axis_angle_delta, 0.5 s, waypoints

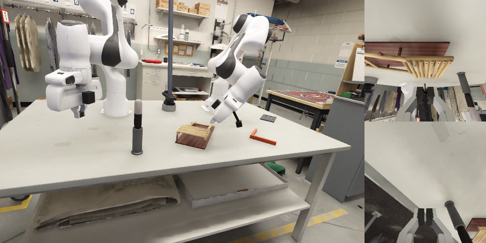R 577 -506 171, 0 1 -100, -80 60 1, 3. L 557 34 124, -33 -43 -84, 79 -61 0, 6. Camera 1292 -426 406, -87 36 -33, 35 93 10

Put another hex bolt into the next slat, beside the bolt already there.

right position: 0.0 0.0 0.0; rotation: -0.86 0.06 0.51 0.2; gripper: 0.6
left position: 0.1 -0.9 -0.4; rotation: -0.82 0.57 0.01 2.4; gripper: 0.3
